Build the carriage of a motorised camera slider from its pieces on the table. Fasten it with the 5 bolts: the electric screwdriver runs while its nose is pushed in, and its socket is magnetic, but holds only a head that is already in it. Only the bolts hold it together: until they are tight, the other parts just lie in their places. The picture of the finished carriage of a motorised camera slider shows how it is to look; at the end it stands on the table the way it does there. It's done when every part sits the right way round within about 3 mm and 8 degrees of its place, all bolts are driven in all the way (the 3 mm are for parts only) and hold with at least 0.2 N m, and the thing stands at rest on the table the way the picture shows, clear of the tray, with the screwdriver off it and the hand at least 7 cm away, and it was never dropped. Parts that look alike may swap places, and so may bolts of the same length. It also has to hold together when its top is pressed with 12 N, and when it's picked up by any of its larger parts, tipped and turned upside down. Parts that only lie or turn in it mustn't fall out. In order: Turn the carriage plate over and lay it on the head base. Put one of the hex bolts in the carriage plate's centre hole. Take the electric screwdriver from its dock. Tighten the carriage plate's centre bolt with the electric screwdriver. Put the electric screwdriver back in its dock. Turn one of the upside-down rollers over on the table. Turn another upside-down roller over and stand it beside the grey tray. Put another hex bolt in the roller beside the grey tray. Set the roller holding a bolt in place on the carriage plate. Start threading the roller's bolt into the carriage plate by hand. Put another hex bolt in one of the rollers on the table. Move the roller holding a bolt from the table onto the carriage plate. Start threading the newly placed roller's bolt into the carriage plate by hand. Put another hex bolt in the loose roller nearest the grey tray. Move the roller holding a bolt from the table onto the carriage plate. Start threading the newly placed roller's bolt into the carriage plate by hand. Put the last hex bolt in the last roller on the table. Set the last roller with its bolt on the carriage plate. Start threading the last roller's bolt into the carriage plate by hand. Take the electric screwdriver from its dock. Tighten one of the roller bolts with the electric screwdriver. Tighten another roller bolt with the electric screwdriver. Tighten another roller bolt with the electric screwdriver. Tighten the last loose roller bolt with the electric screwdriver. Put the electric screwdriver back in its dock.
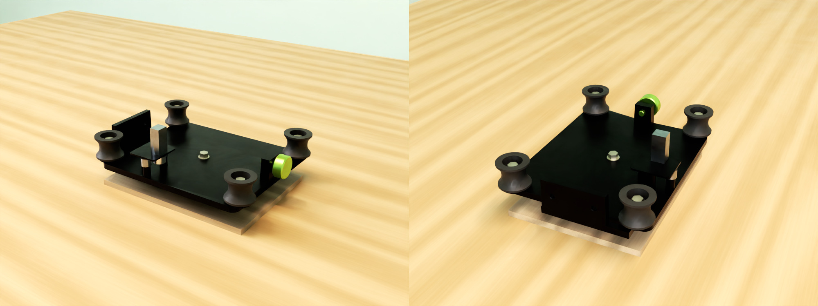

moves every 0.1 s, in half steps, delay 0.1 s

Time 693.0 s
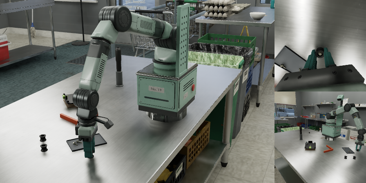C520 R451672549500600500486500401027e478548593

R475456563500496500500
R468470586500494500500
R465486594501494498500
R464492600501494498500e461474568
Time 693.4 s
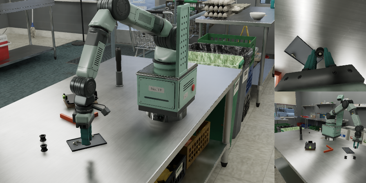C520 R446665563500600500489500401027e473539603

R461492601500494500500
R461492603500492500500
R460492605
R461492601500494500500
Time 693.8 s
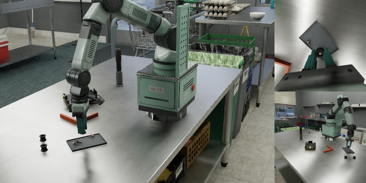C520 R438663584500600500494500400027e466535618

R461494603502494501500
R460492605502492501500
R459488602500492500500
R457488600500494500500
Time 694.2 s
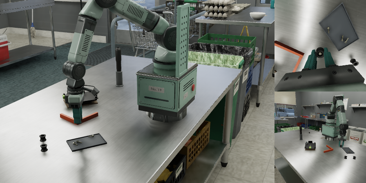C520 R430662605500600500499500400027e461532633

R457492602500494500500
R455494601500494500500
R457496600500494500500
R458496606502494501500
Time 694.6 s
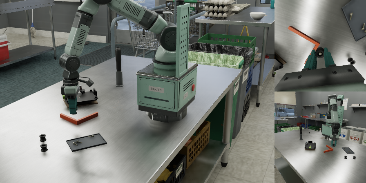C520 R421660626500600500504500400027e458532649

R460496605500494500500
R461494603500494500500
R458492606500494500500
R457492602500492500500
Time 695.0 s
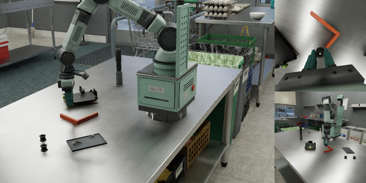C520 R413659647500600500508500400027e457534665

R459494596500492500500
R461492595502494501500
R468494580502496501500e504520557
R480508552
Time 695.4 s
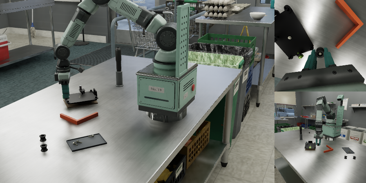C520 R405657667500600500513500401027e458538679

R491518524500498500500
R498514508
hold
hold
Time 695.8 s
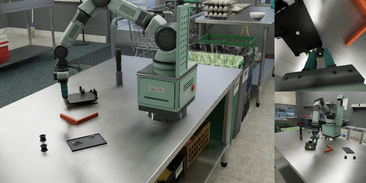C520 R403660672500600500514500401027e457540681

hold
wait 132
R509508498
R517516499
R515520500
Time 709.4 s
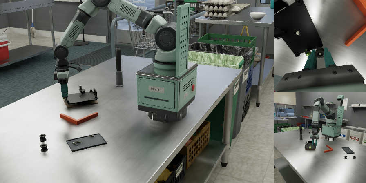C520 R404661672500600501514501401027e457540681

R506516500
R502512501
R500510500
R499508502
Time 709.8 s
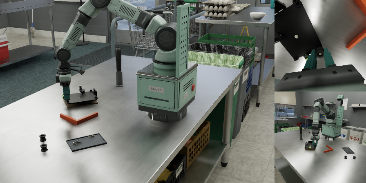C520 R406664672500600501514500401027e456542681

R500506500
R500506500
R500506500
R500508500
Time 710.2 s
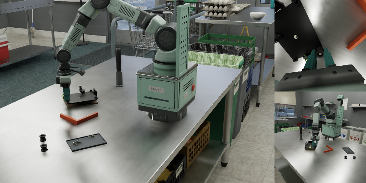C520 R406665672500600500514500401027e456543681

R498508499
R498508499
R500508500
hold
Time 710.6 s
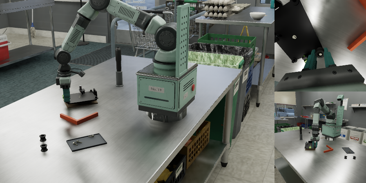C520 R405667672500600500514500401027e455544681

hold
hold
hold
hold
hold
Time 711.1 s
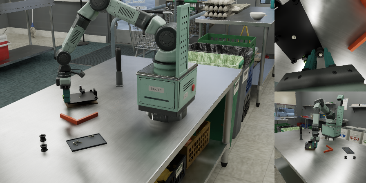C520 R406667672500600501514501401027e455544681

hold
hold
hold
hold
hold
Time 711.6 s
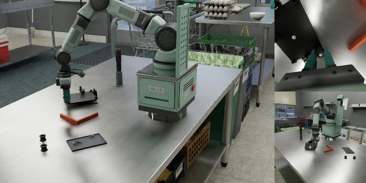C520 R406667672500600501514500401027e455544681

hold
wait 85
R499500502
hold
hold
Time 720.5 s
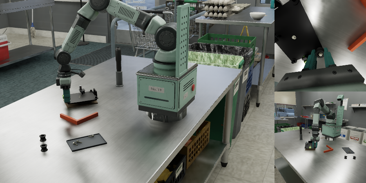C520 R406667672500600501514500401027e455544681

R500502500
hold
R501502498
hold
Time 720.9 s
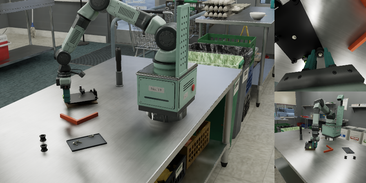C520 R405667672500600501514501401027e455544681

hold
hold
hold
hold
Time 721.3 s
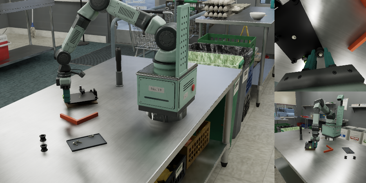C520 R406667672500600501514501401027e455544681

hold
hold
hold
hold
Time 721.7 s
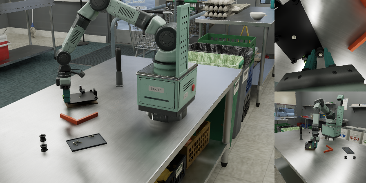C520 R406667672500600501514501401027e455544681

hold
hold
hold
hold
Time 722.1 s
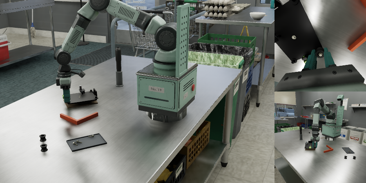C520 R406667672500600501514501401027e455544681

hold
hold
hold
hold
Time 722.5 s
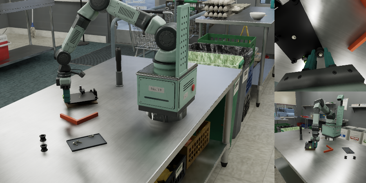C520 R406667672500600501514501401027e455544681

hold
hold
hold
hold
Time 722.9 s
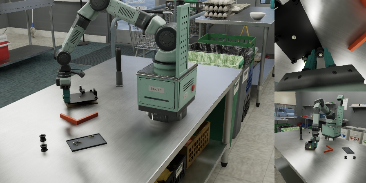C520 R406667672500600501514501401027e455544681

hold
hold
hold
hold
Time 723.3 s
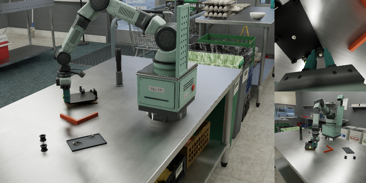C520 R406667672500600501514501401027e455544681

hold
hold
hold
hold
